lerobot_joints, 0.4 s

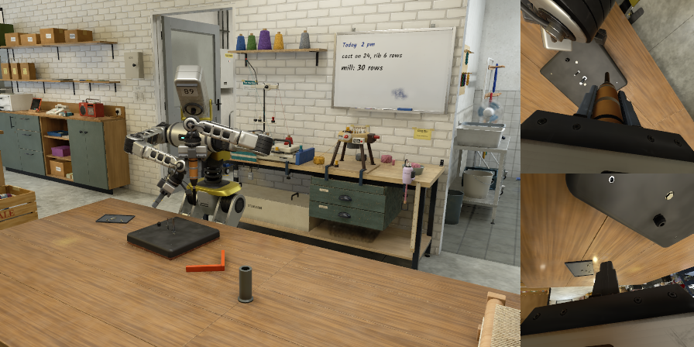R joints 89 -16 -105 84 69 -107 147, 391 63 106, 43 -44 -79, 73 68 1, 0. L joints 99 65 -77 120 105 -106 95, 354 262 261, 0 0 -100, -60 80 0, 35. Torso joints 363. Base. Camera 1571 1408 666, -81 -54 -24, -56 83 0
{"right_j1.pos": 88.8, "right_j2.pos": -15.6, "right_j3.pos": -105.4, "right_j4.pos": 84.1, "right_j5.pos": 69.5, "right_j6.pos": -106.8, "right_j7.pos": 146.9, "right_grip.pos": 0, "left_j1.pos": 99.4, "left_j2.pos": 65.1, "left_j3.pos": -77.2, "left_j4.pos": 120.1, "left_j5.pos": 104.6, "left_j6.pos": -106.2, "left_j7.pos": 94.6, "left_grip.pos": 32, "t1.pos": 363.0, "forward.pos": 0.0, "left.pos": 0.0, "turn_left.pos": 0.0}

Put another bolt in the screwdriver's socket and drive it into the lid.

{"right_j1.pos": 89.9, "right_j2.pos": -13.0, "right_j3.pos": -105.6, "right_j4.pos": 86.5, "right_j5.pos": 71.1, "right_j6.pos": -107.1, "right_j7.pos": 149.1, "right_grip.pos": 0, "left_j1.pos": 99.6, "left_j2.pos": 60.9, "left_j3.pos": -77.1, "left_j4.pos": 117.8, "left_j5.pos": 104.4, "left_j6.pos": -106.4, "left_j7.pos": 93.9, "left_grip.pos": 23, "t1.pos": 359.8, "forward.pos": 1.5, "left.pos": 0.0, "turn_left.pos": 1.6}
